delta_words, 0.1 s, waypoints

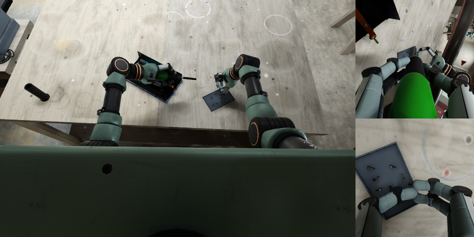R 213 774 475, -24 96 18, -13 -21 97, 0, tips 0 -5 128, 12 5 130, -12 4 130. L -28 645 448, 79 55 27, 47 -83 31, 20, tips 0 20 145, 12 -16 147, -12 -17 146. Base. Camera 830, 0 93 36, 100 0 0

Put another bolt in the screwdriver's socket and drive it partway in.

R left 45 up 7 away 16 tipnear 4 cw 22 tipleft 19 open 1t500501499i500499499m500500500 L tipaway 0 close 14t500468484i500526488m500528486 B500500500
